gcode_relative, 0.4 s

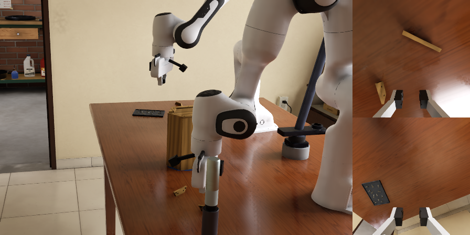R 433 -408 209, 0 0 -100, 51 86 0, 26. L 458 282 48, 0 0 -100, -49 -87 0, 26. Camera 860 1435 626, -25 -92 -29, -97 25 3

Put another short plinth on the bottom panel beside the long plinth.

T1 G91 G1 X-14.6 Y-89.8 Z-23.5 A0.3 B-0.3 C-8.8 S25.6
